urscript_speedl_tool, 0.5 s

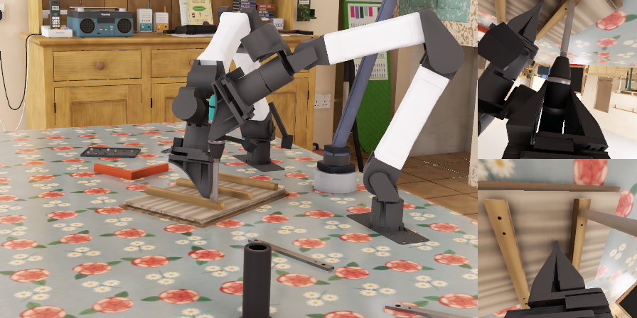R -58 444 1607, -13 95 -29, -37 -32 -87, 0. L -39 304 1547, -83 54 14, -17 1 -99, 34. Camera 473, 0 22 98, 100 -2 0

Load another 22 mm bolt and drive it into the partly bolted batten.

speedl(in_tool([0.000, 0.000, 0.000, 0.00, 0.00, 0.00]), a=5) # right
rq_move(255) # right
speedl(in_tool([-0.005, 0.001, -0.007, 0.01, -0.02, 0.00]), a=5) # left
rq_move(172) # left
